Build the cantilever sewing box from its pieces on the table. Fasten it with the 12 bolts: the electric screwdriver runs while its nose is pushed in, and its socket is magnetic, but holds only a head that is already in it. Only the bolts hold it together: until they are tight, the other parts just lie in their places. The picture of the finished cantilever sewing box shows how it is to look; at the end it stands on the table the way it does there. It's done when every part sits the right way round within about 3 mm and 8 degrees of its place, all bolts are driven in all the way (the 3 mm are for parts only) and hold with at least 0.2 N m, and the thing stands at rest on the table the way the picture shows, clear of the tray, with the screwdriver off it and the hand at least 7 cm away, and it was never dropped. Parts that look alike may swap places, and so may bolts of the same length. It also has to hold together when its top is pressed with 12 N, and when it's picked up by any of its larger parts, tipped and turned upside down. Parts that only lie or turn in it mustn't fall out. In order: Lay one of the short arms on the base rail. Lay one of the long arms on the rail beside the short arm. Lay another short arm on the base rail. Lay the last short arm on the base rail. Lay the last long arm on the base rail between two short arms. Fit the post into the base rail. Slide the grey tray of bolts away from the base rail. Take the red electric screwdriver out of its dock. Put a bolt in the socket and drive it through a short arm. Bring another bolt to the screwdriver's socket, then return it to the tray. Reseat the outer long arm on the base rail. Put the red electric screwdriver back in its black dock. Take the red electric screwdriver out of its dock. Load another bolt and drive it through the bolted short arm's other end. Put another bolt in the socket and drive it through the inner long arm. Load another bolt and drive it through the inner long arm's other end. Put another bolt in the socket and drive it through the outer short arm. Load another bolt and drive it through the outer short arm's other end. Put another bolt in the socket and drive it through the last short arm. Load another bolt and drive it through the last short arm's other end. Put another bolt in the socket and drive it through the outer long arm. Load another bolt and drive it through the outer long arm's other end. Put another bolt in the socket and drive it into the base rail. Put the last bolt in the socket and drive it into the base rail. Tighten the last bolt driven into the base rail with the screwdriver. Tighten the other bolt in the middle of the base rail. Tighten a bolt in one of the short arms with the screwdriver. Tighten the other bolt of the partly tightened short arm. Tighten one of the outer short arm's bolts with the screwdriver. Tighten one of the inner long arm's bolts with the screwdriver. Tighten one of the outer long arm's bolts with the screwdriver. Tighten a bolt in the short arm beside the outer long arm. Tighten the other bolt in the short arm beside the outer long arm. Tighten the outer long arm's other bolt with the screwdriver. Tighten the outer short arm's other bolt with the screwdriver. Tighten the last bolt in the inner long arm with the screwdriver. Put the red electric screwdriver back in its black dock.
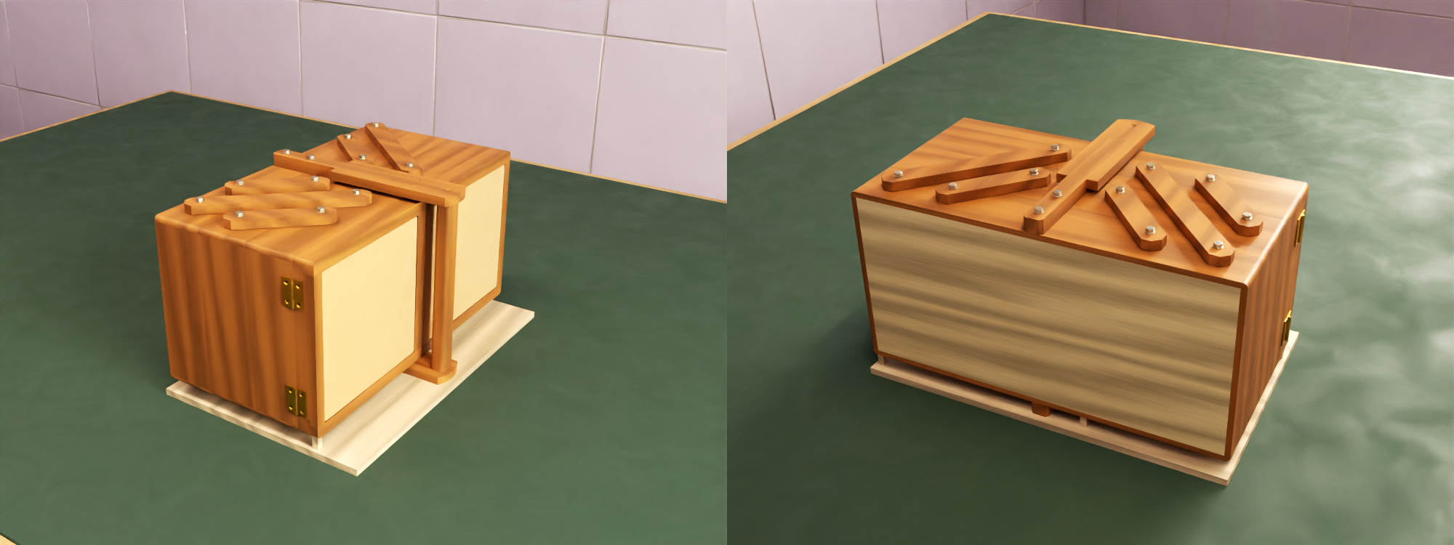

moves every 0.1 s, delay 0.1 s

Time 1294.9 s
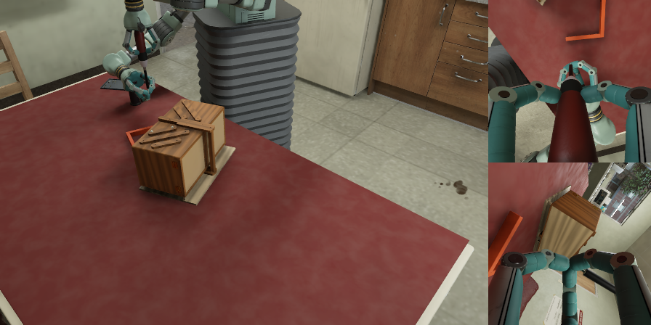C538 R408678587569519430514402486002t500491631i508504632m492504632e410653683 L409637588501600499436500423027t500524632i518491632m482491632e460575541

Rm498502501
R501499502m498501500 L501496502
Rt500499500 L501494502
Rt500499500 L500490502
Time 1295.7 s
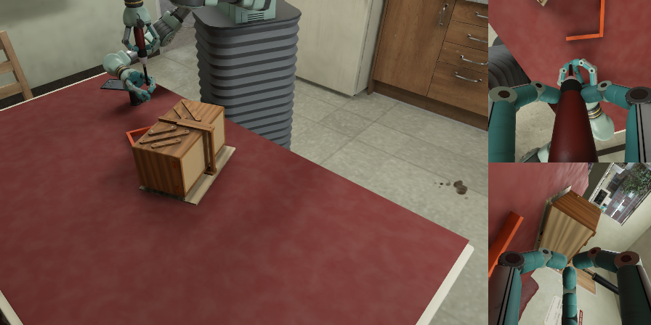C538 R408678587569519430514402486009t500487633i511506632m489506633e410653683 L409633588501600499436500423027t500524632i518491632m482491632e461573541

L500487501
hold
hold
hold
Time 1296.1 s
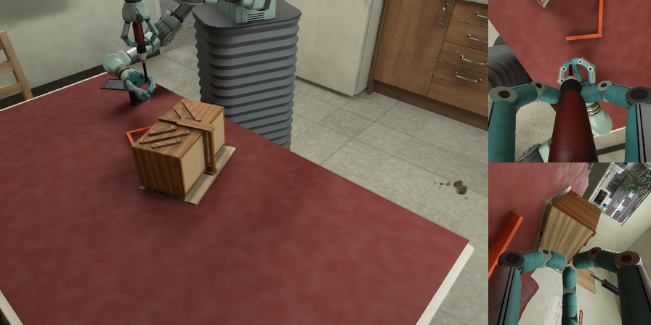C538 R408678587569519430514402486009t500487633i511506632m489506633e410653683 L409630588501600499436500423027t500524632i518491632m482491632e461570542

hold
hold
hold
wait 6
Lm517511487
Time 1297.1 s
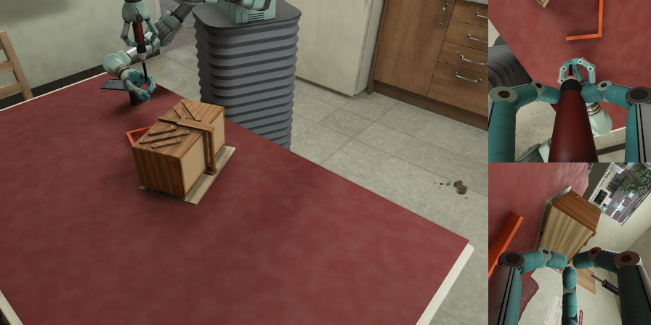C538 R408678587569519430514402486009t500487633i511506632m489506633e410653683 L409630588501600499436500423027t500524632i518491632m482491632e461570542

hold
hold
hold
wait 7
Lt500484490
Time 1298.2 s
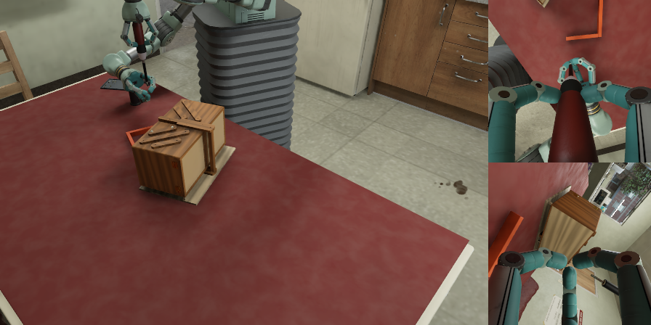C538 R408678587569519430514402486009t500487633i511506632m489506633e410653683 L409630588501600499436500423027t500524632i518491632m482491632e461570542

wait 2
R500498503i499500500 L501496500
R496498507500499501500 L502491496
R491496512499498504500 L505487487499501501500
R487490517498497510500 L509484471498503502500
R485484521496495516500 L515484456496505502500
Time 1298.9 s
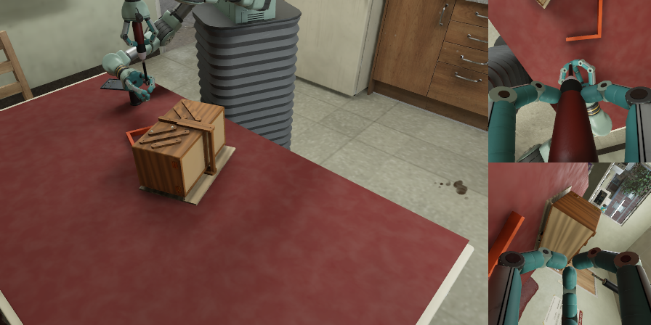C538 R407678588569520431514402486009t500487633i510506632m489506633e409652683 L409629586501600499436500423027t500524632i518491632m482492632e462570541

R483481523495494520500 L520485443496507502500
R483482524494492523500 L525485437496507502500
R483487524494491523500e483484515 L527485434496507501500
R483491524494490524500i501500500 L529485433497507501500
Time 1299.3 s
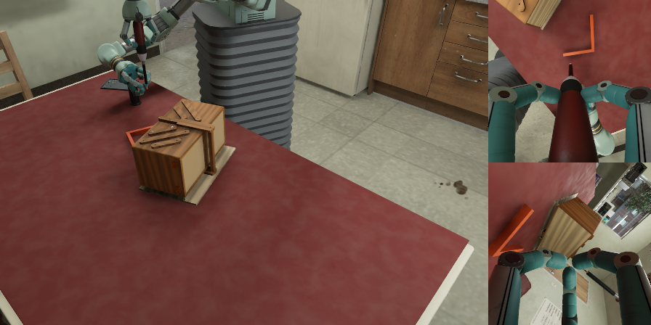C538 R402674594569529434532406491009t500487633i510506632m489506633e404649689 L413625571498600496432496427027t500524632i518491632m482492632e473567535

R483496524494490524500 L530485434497507500500
R482500525494490524500 L533485436498507500500
R482503526494489524500 L535485437498507499500
R482504526494488523500 L537485438498507499500
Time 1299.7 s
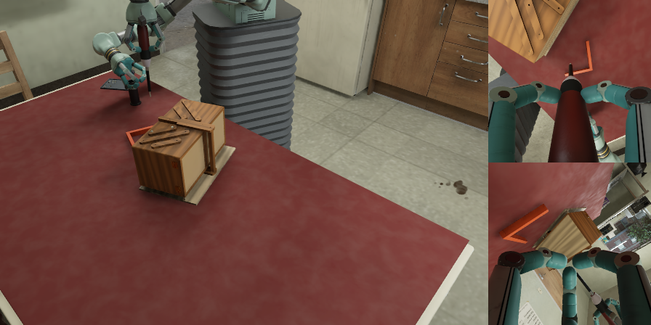C538 R397673601566543438555416501009t500487633i511506632m489506633e400645695 L421621551497600494427494432026t500524632i518491632m482492632e489567529

R482504527495488523500 L538486439499507498500
R482504527495487523500 L540488441500507498500
R482503528496487523500 L542492442501507498500
R482503528496486523500 L544495443501507498500
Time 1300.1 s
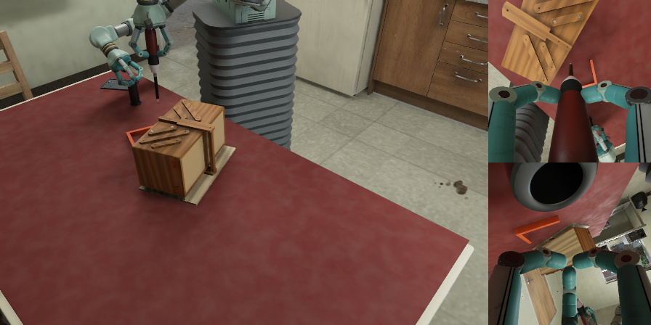C538 R391675608561555444572432513009t500487633i511506632m489506633e396641700 L432618532498600493422494438026t500523632i518491632m482492632e503568526

R481502528496486522500 L546497444502507498500
R480502528496485522500 L546500447503507499500
R480503527497485521500 L542508452503507499500
R480504527497484521500 L535515461503506499500m517510487
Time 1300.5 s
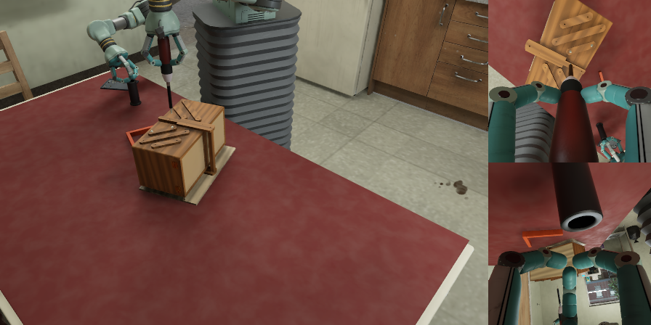C538 R385676616555567450583451526009t500487633i511506632m489506633e392636705 L445617514499600496418497443026t500523632i518491632m482492632e515571525

R480506527498484521500 L524518475
R480506528498483521500t500499500m499501500 L513515487
R479507529498483521500 L506509496
R479507530498482520500
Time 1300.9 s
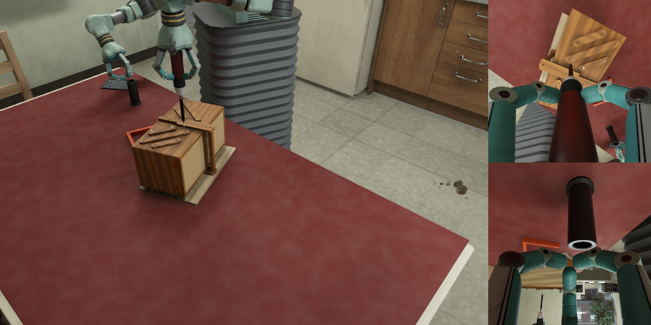C538 R379678624547577456586471541009t500487633i511506632m489506633e390632710 L453622504500600499415499447026t500523632i518491632m482492632e521576524

R479508529499482520500
R478507529500482519500
R479507528500481519500
R478507530501481519500i501501500
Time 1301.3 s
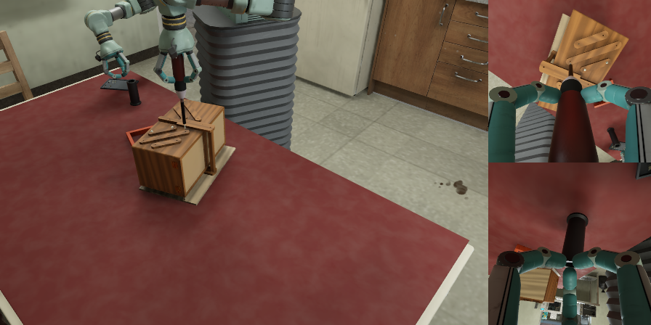C538 R372681633537585463581489557011t500487633i511506632m488507633e388628715 L453624504500600499415499448026t500523632i518491632m482492632e521576524

R478507530501481518500
R478507531501481518500
R479507531502480517500
R479507531503480517500e499493511
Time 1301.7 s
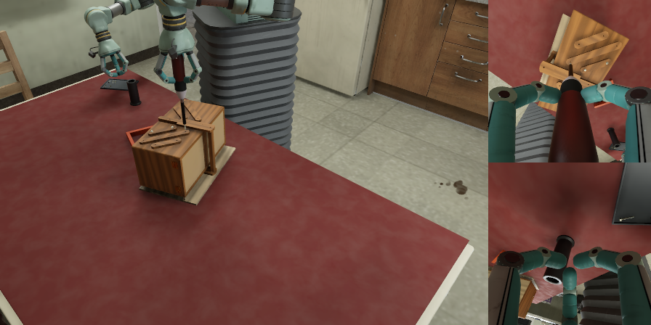C538 R365684642527592471569502572011t500487633i512507632m488507633e387624719 L453624503500600499415499448026t500523632i518491632m482492632e521576524

R479507530503479517500
R478507530504479517500
R478508531504479516500
R478508531505479516500
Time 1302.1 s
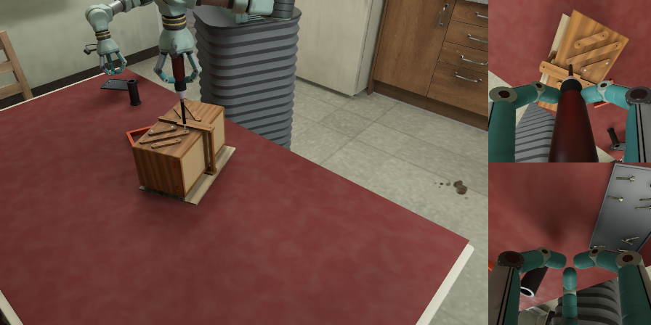C538 R359687651516596478551510585011t500487633i512507632m488507633e386622723 L453624503500600499415499448026t500523632i518491632m482492632e521576524

R479508532505479515500
R480507531505480514500
R484507527505482512500
R488505522504486509500 Lt500484489
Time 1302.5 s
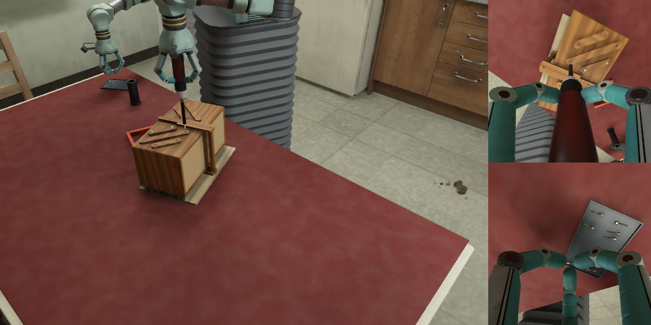C538 R351690661503599487527512595011t500487633i512507632m488507633e386619729 L453624503500600499415499448026t500523632i518491632m482492632e521576524

R493503514
hold
Li482513485
R500499502500500501500
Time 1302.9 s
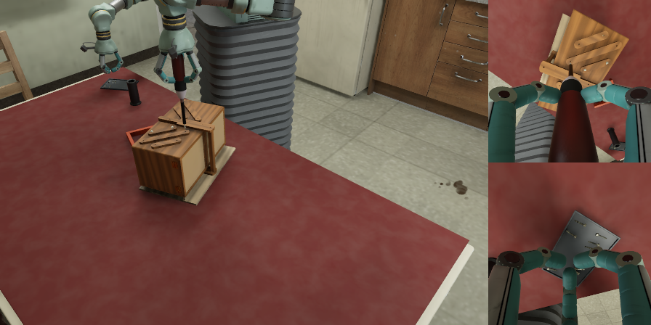C538 R349691665499599490517510598011t500487633i512507632m488507633e386619730 L453624503500600499415499448026t500523632i518491632m482492632e521576524

R500499501500500501500
hold
R501499501
hold
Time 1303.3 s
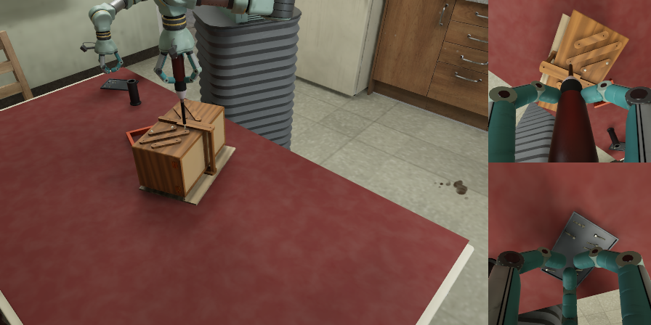C538 R348691665498599490517510598011t500487633i512507632m488507633e386619731 L453624503500600499415499448026t500523632i518491632m482492632e521576524

hold
hold
hold
hold
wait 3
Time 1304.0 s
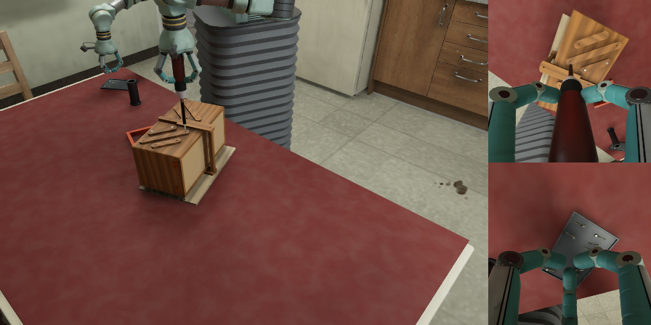C538 R348691665498599490517510598011t500487633i512507632m488507633e386619730 L453624503500600499415499448026t500523632i518491632m482492632e521576524

hold
hold
hold
hold
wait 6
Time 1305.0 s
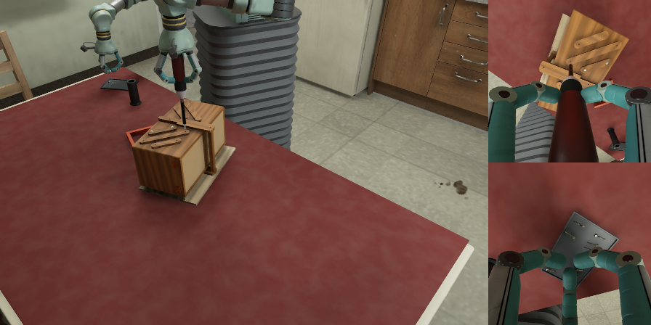C538 R348691665498599490517510598011t500487633i512507632m488507633e386619731 L453624503500600499415499448026t500523632i518491632m482492632e521576524

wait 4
L501498500
L501499499
L501500498
hold
L501499499
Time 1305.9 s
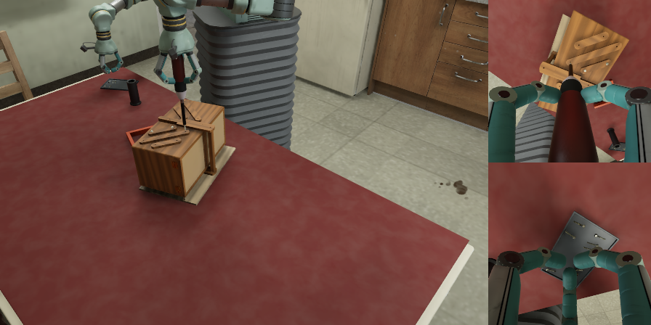C538 R348691665498599490517510598011t500487633i512507632m488507633e386619730 L453624503500600499415499448026t500523632i518491632m482492632e521576524

L501499500
L501499501
L501500501
L501500502
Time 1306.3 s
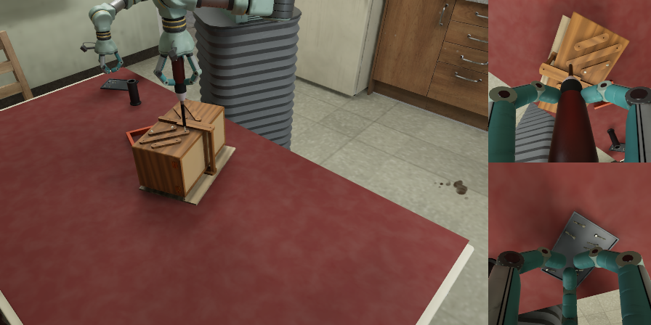C538 R348691665498599490517510598011t500487633i512507632m488507633e386619730 L453625502500600499415499448026t500523632i518491632m482492632e521577524

L501500502
L501500502
hold
L501501502
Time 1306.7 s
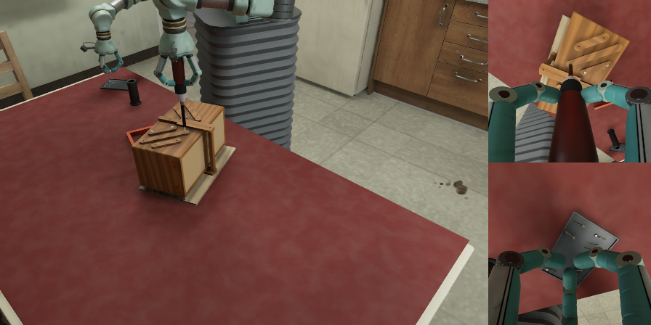C538 R348691665498599490517510598011t500487633i512507632m488507633e386619730 L453626502500600498415499448026t500523632i518491632m482492632e521577524

L501497501
hold
L501497501
hold
hold
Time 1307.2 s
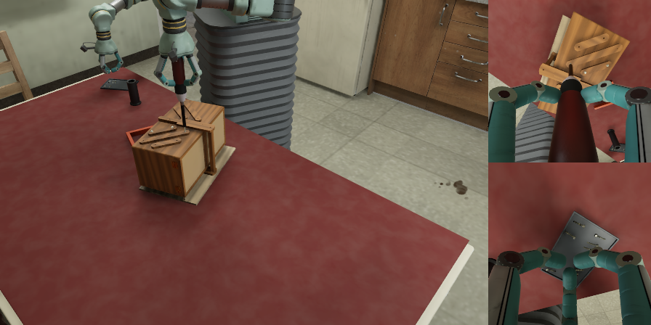C538 R348691665498599490517510598011t500487633i512507632m488507633e386619730 L453626502500600499415499448026t500523632i518491632m482491632e521577524

hold
hold
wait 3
L501497502
L502495502
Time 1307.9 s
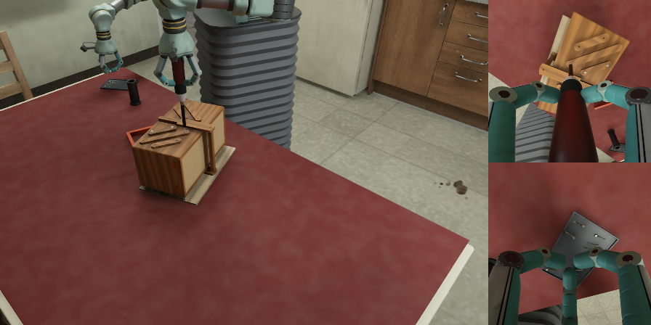C538 R348691665498599490517510598011t500487633i512507632m488507633e386619730 L453626502500600499415499448026t500523632i518491632m482492632e521577524

hold
hold
L501497502
L500498502
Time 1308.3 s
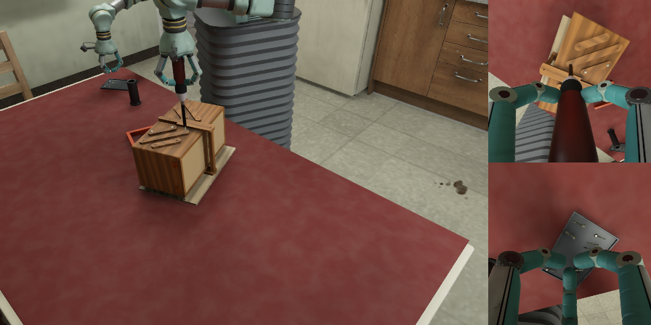C538 R348691665498599490517510598011t500487633i512507632m488507633e386619730 L454625502500600499415499448026t500523632i518491632m482492632e521577524

L500499502
L500500502
hold
L501500502
hold
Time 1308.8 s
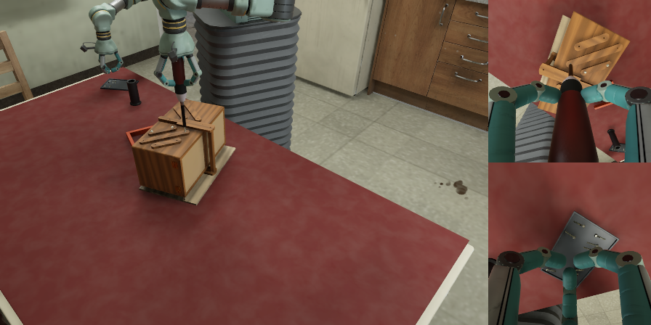C538 R348691665498599490517510598011t500487633i512507632m488507633e386619731 L453626502500600499415499448026t500523632i518491632m482492632e521577524

L501500502
L501500502
L501500502
L501500501
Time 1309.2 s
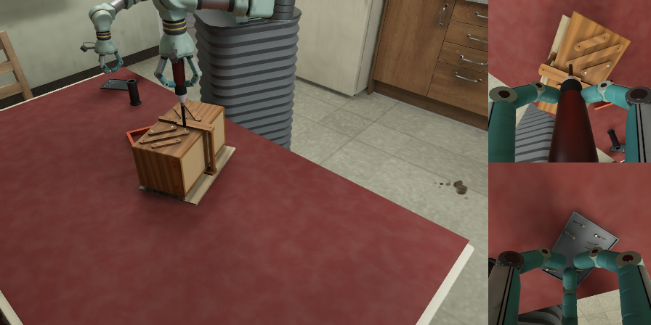C538 R348691665498599490517510598011t500487633i512507632m488507633e386619731 L453627502500600499415499448026t500523632i518491632m482492632e521577524

hold
L501499501
L501499501
L501500501
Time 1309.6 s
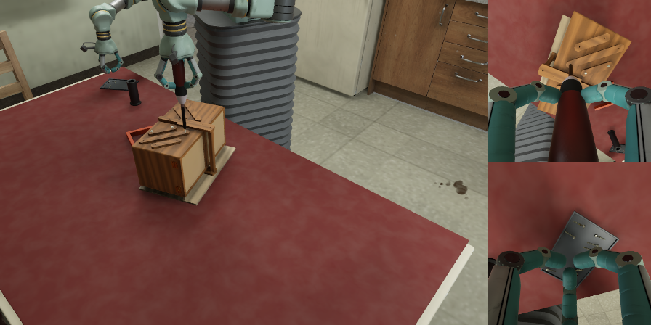C538 R348691665498599490517510598011t500487633i512507632m488507633e386619731 L453627502500600499415499448026t500523632i518491632m482492632e521578524

L501500502
L501500502
hold
L501499502
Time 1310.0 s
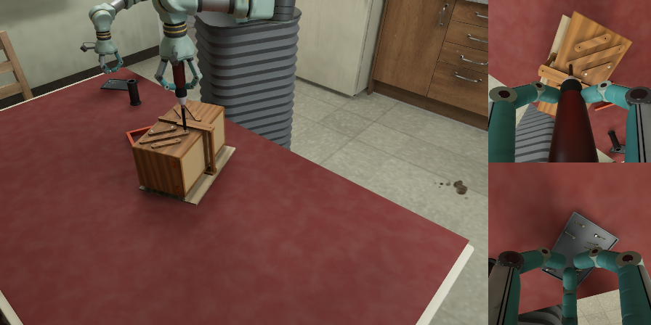C538 R348691665498599490517510598011t500487633i512507632m488507633e386619731 L454628502500600499415499448026t500523632i518491632m482492632e521578524

hold
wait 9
L502498502
hold
L503498503i482512485
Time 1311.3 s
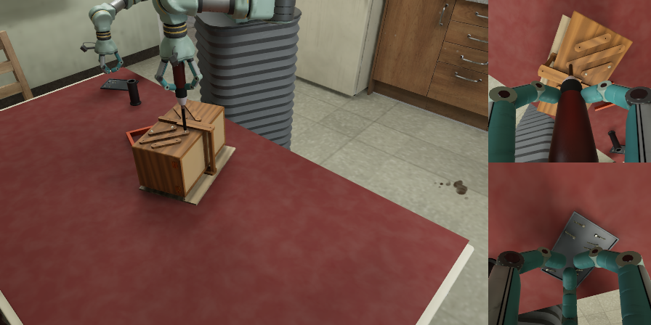C538 R348691665498599490517510598011t500487633i512507632m488507633e386619730 L454628502500600498415499448026t500523632i518491632m482492632e521578524

L502498504
L501498504
L499498504
L498498502
